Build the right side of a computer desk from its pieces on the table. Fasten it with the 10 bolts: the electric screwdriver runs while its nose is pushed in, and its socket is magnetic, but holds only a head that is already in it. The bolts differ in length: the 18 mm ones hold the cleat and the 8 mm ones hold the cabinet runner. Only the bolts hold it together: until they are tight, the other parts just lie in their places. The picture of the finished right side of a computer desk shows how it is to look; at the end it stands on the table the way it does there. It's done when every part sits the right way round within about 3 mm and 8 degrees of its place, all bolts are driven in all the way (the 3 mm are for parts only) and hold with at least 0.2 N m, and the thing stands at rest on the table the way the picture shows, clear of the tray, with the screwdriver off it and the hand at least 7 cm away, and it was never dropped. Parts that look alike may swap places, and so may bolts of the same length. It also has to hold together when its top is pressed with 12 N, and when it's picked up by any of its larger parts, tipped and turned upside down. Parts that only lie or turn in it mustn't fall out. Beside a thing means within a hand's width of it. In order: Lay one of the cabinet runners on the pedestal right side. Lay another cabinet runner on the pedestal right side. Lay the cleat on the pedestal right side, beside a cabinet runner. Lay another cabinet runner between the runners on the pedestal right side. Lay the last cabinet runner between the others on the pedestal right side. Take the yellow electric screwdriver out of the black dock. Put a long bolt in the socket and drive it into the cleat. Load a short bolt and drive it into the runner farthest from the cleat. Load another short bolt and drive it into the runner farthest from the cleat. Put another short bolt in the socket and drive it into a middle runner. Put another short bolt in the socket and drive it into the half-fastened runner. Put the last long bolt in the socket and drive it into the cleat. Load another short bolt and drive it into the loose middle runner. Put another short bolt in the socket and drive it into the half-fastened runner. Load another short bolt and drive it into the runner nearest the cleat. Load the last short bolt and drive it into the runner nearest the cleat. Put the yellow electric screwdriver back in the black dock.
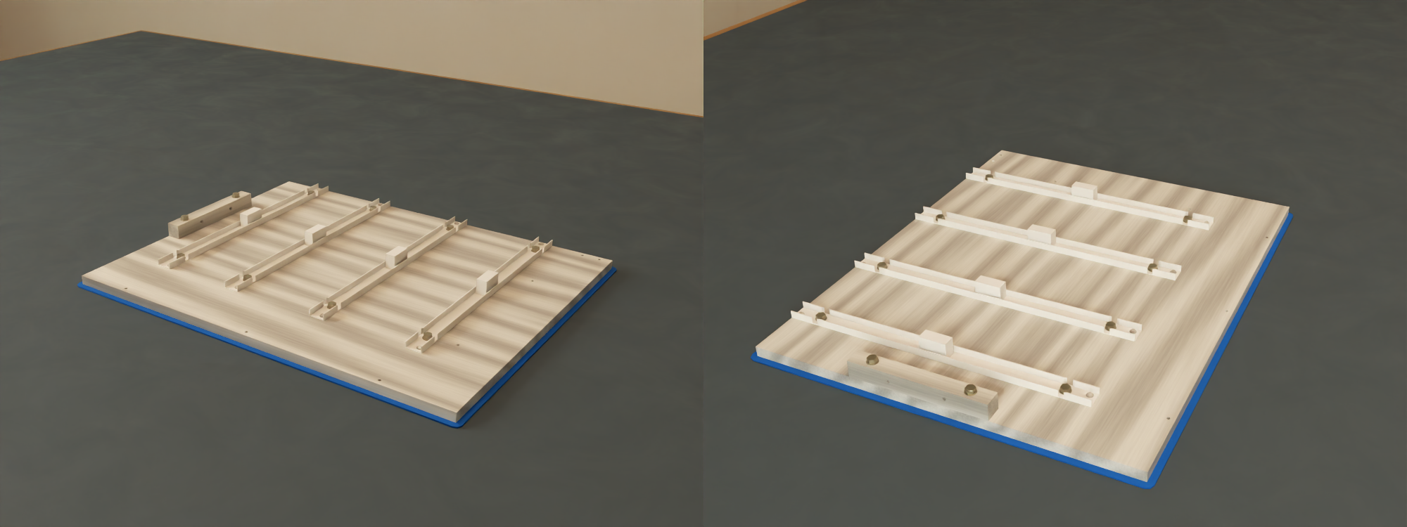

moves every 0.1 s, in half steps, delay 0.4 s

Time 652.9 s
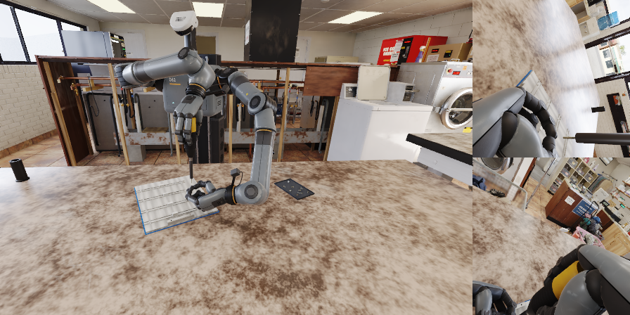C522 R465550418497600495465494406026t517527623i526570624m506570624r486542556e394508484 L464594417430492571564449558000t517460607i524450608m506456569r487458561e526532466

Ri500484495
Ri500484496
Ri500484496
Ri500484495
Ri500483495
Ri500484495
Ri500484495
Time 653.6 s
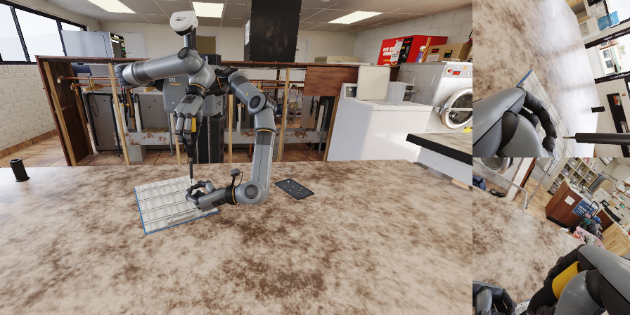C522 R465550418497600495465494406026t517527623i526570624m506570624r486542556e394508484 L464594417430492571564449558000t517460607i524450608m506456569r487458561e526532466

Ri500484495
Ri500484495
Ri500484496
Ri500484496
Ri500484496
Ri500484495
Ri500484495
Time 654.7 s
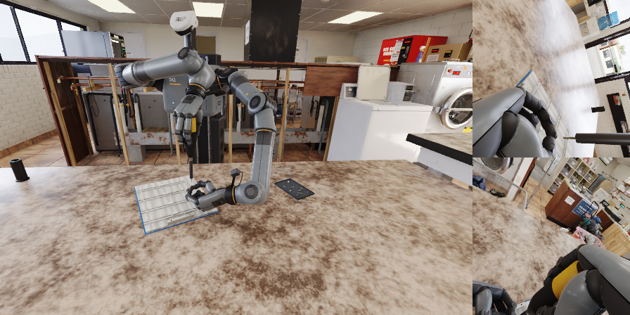C522 R465550418497600495465494406026t517527623i526570624m506570624r486542556e394508484 L464594417430492571564449558000t517460607i524450608m506456569r487458561e526532466

Ri500484496
Ri500484496
Ri500484495
Ri500484495
Ri500484495
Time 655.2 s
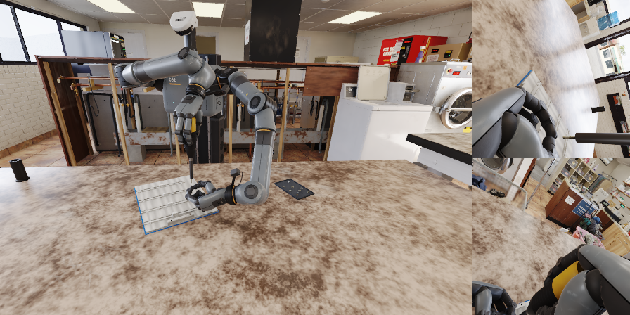C522 R465550418497600495465494406026t517527623i526570624m506570624r486542556e394508484 L464594417430492571564449558000t517460607i524450608m506456569r487458561e526532466

Ri500484495
Ri500484495
Ri500484496
Ri500484496
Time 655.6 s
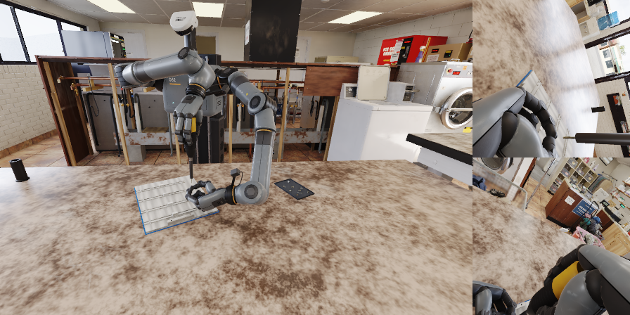C522 R465550418497600495465494406026t517527623i526570624m506570624r486542556e394508484 L464594417430492571564449558000t517460607i524450608m506456569r487458561e526532466

Ri500484496
Ri500484495
Ri500484495
Ri500484495
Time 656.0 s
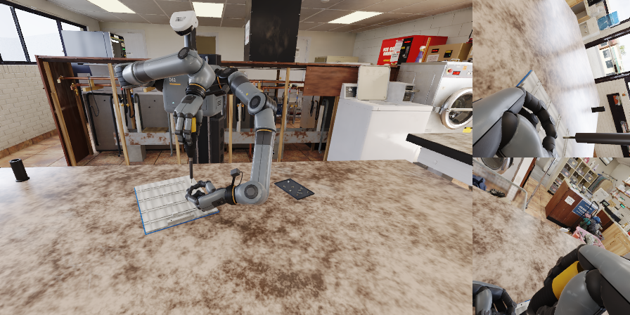C522 R465550418497600495465494406026t517527623i526570624m506570624r486542556e394508484 L464594417430492571564449558000t517460607i524450608m506456569r487458561e526532466

Ri500484495
Ri500484495
Ri500484496
Ri500484496
Ri500484496
Ri500484495
Ri500484495
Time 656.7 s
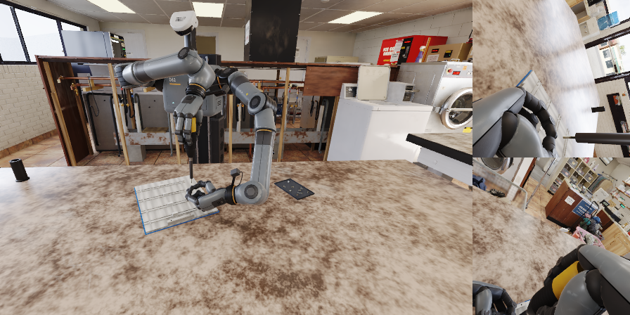C522 R465550418497600495465494406026t517527623i526570624m506570624r486542556e394508484 L464594417430492571564449558000t517460607i524450608m506456569r487458561e526532466

Ri500484495
Ri500484495
Ri500484495
Ri500484496
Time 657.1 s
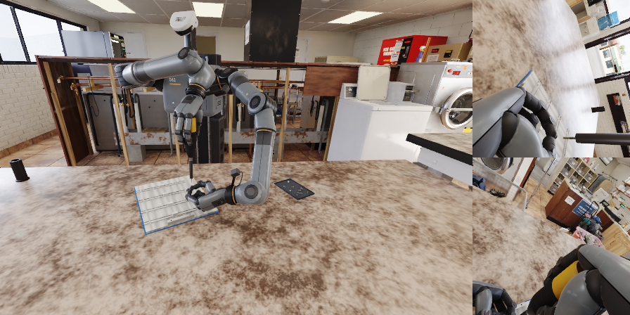C522 R465550418497600495465494406026t517527623i526570624m506570624r486542556e394508484 L464594417430492571564449558000t517460607i524450608m506456569r487458561e526532466

Ri500484496
Ri500484496
Ri500484495m499482493
Ri500484495m499482493
Ri500484495m499482493
